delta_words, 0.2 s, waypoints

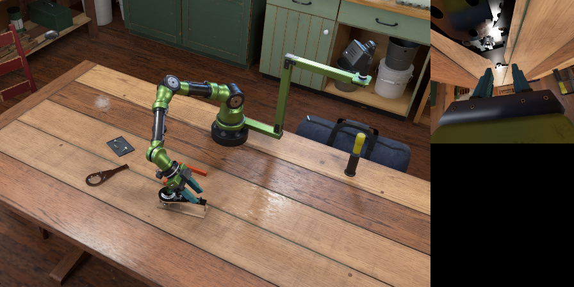R -29 1258 1178, 66 73 -18, 32 -5 95, 41. Camera 1348, 2 65 76, 100 -3 0

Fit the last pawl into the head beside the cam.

R right 1 up 15 away 1 tipaway 9 cw 9 tipleft 4
